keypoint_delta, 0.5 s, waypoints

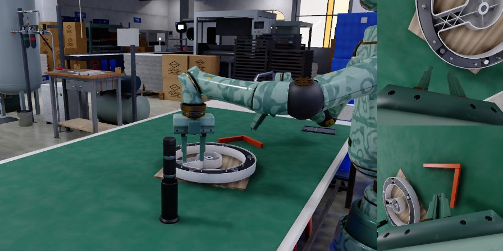R 271 335 1301, -52 85 -9, 61 44 66, 6. L 17 320 889, 1 100 -1, 100 -1 6, 38. Base. Camera 417, 0 25 97, 100 -1 0

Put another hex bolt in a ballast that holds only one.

R391496386491497549473479552 L500500500 B500500500
